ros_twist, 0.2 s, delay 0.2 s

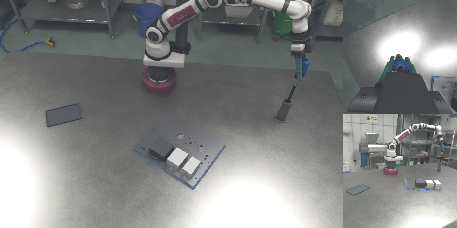R 183 567 262, 19 31 -93, 86 -51 0, 30. Camera 1034 167 965, -65 -7 -76, -10 99 0

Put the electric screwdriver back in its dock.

twist: {linear: {x: 0.000, y: 0.000, z: -0.156}, angular: {x: 0.00, y: 0.00, z: 0.00}}
gripper: {position: 0.000}
